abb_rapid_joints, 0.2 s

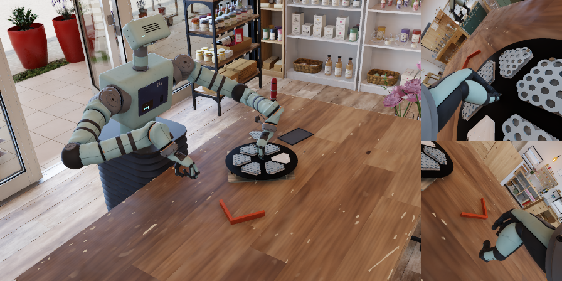R joints 46 74 -30 124 81 -86 72, 504 -260 148, 0 0 -100, 98 18 0, 18, tips 14 18 91, 14 60 92, 5 36 62. L joints 57 42 -37 76 114 -87 -29, 565 154 40, -1 0 -100, -10 99 0, 0, tips 12 -37 104, 14 -43 105, 6 -36 60. Torso joints 190. Base. Camera 1389 -1215 1007, -55 68 -48, 80 59 -7
T_ROB_R: MoveAbsJ [46.1,74.2,-30.4,123.6,81.1,-85.5,71.6], vmax, fine, tool0;
T_ROB_R: g_MoveTo 17.9;
T_ROB_R: Set_thumb [13.8,17.9,90.7];
T_ROB_R: Set_index [14.1,60.3,91.8];
T_ROB_R: Set_middle [5.4,36.5,62.4];
T_ROB_L: MoveAbsJ [57.2,42.2,-36.8,76.5,113.7,-87.2,-29.3], vmax, fine, tool0;
T_ROB_L: g_MoveTo 0.0;
T_ROB_L: Set_thumb [12.0,-36.8,104.3];
T_ROB_L: Set_index [14.0,-43.0,105.4];
T_ROB_L: Set_middle [5.7,-36.2,59.6];
Set_torso [189.6];
Set_base [0.0,0.0,0.0];

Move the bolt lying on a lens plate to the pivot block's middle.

T_ROB_R: g_MoveTo 18.2;
T_ROB_R: Set_thumb [13.5,17.6,90.5];
T_ROB_R: Set_index [14.2,60.4,91.7];
T_ROB_R: Set_middle [5.4,36.5,62.5];
T_ROB_L: MoveAbsJ [58.4,41.3,-37.0,73.7,117.0,-90.8,-33.7], vmax, fine, tool0;
T_ROB_L: g_MoveTo 0.3;
T_ROB_L: Set_thumb [13.0,-38.4,103.7];
T_ROB_L: Set_index [14.1,-40.8,104.7];
T_ROB_L: Set_middle [5.6,-36.2,59.9];
